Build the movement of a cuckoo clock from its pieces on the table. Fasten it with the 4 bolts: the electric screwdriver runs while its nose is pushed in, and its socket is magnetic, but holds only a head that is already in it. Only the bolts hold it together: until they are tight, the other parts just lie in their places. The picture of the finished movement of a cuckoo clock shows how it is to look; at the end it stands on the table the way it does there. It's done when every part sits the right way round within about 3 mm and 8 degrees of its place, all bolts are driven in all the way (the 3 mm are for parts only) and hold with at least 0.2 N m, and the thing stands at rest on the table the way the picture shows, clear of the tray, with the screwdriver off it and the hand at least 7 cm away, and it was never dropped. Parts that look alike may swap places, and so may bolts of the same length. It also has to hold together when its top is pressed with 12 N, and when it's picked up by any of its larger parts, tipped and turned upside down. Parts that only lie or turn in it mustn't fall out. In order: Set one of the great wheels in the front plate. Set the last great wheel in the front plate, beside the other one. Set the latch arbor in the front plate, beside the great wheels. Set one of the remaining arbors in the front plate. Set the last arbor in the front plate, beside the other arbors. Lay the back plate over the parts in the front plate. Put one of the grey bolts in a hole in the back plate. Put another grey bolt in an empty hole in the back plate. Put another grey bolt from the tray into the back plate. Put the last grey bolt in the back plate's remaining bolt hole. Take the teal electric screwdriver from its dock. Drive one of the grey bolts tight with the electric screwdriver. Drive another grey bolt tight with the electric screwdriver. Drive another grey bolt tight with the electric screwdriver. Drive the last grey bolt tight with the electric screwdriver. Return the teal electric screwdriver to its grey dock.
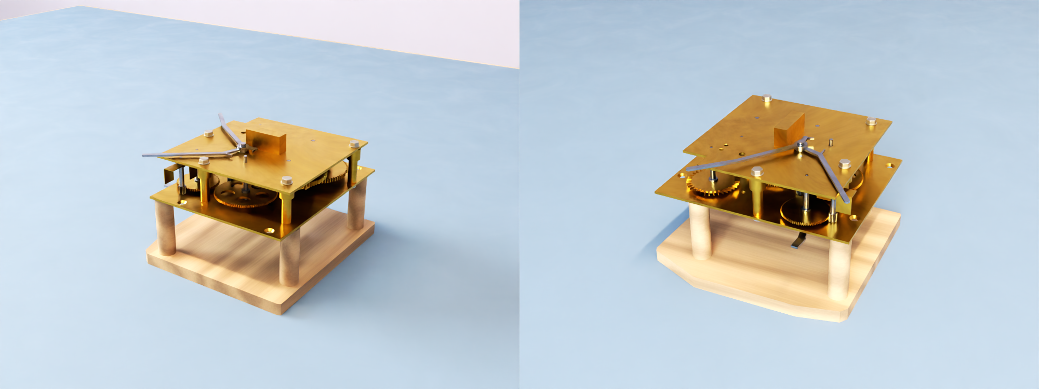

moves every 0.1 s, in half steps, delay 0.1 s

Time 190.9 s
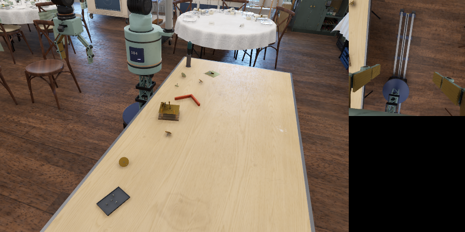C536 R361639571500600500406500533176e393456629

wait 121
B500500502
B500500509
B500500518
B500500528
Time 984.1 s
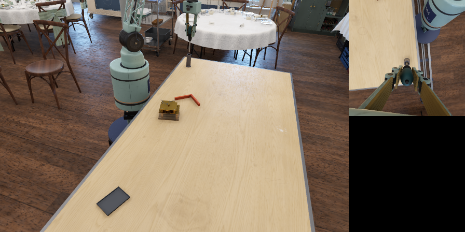C536 R537643730500600499418500557035e463478683

R501528502
R500552500
R500564500
R499568498
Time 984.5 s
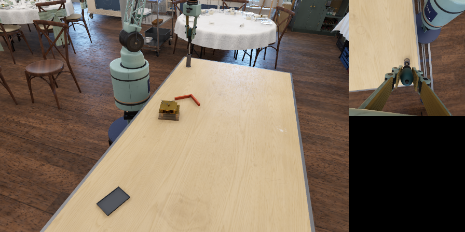C536 R537652730499600499418500557035e470481687

R500570500
R497568500
R500558500
R500544500
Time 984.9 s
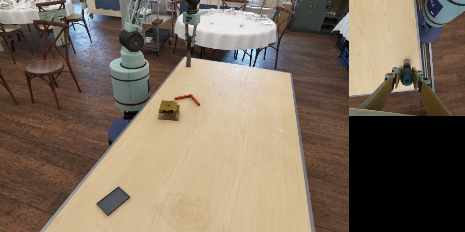C536 R537667730499600499418500557035e481486694

R500522500
hold
hold
hold
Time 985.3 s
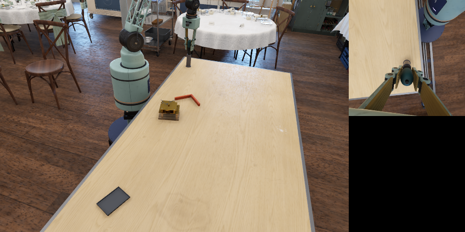C536 R537672730500600499418500557035e483487695

hold
R500500500
R500506500
R500508500
R500508500
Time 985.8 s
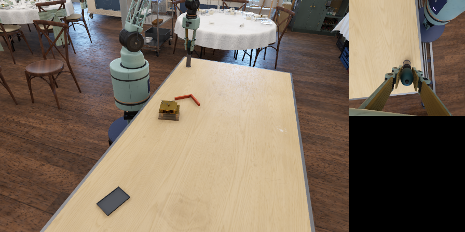C536 R537673730500600499418500557035e484487696

R500508500
R500508500
R499508498
R497510497
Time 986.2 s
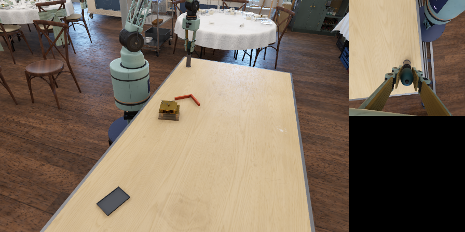C536 R537675731500600500418500557035e486488697

R500498500500500500500
R499494498
hold
hold
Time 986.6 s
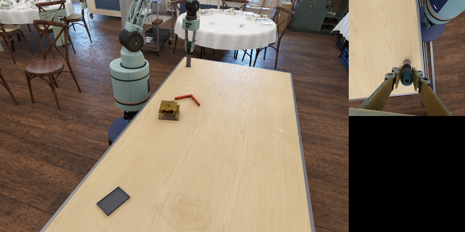C536 R537675731500600500418500557035e486488697

hold
hold
hold
R499500498498500501517
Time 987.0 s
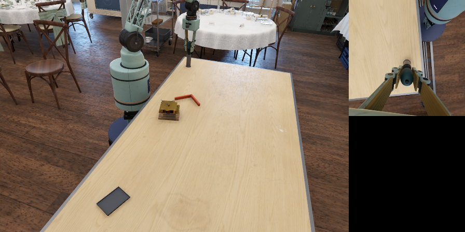C536 R537675731500600500418500557035e486488697

hold
R497500497
hold
hold
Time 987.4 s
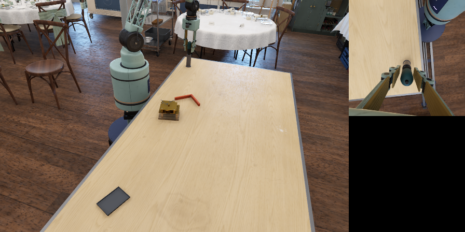C536 R537675730500600500418500557053e486488697

hold
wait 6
R500492500
R502468499
R502442499
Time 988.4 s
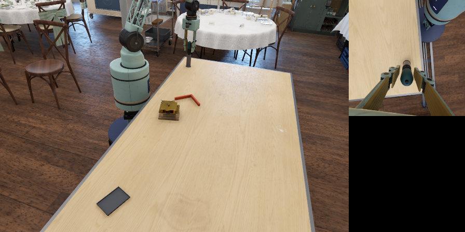C536 R537673730500600499418500557052e483487695

R500420500
R500410500
R499408498
R502418499
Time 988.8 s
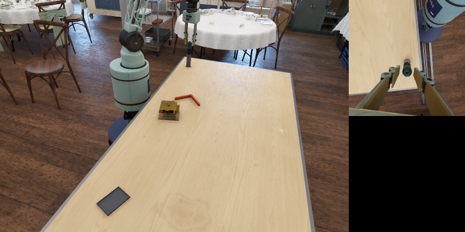C536 R537656730500600500418500557052e469480686

R500434500
R500454500
R500480500
hold
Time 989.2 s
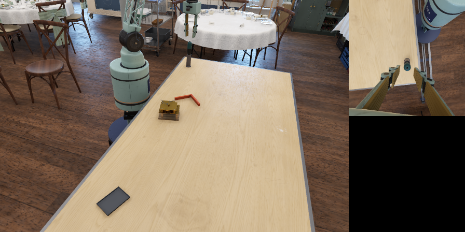C536 R536643730500600500418500557052e462478682

hold
hold
hold
hold
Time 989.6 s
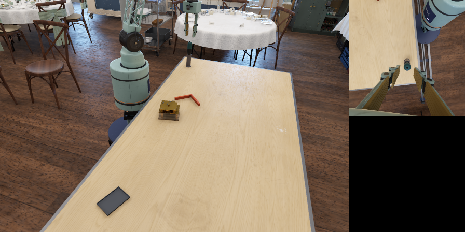C536 R537643730500600499418500557052e463478682

hold
hold
hold
hold
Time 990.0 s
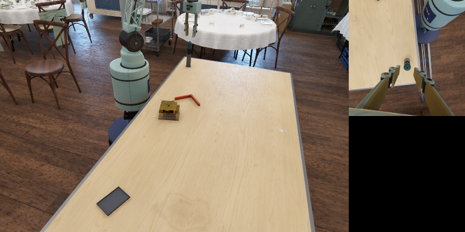C536 R537643730500600499418500557052e463478682

hold
hold
hold
hold
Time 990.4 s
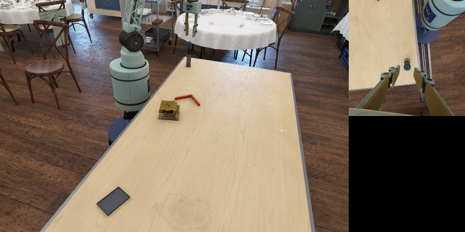C536 R537643730500600499418500557052e463478682

done
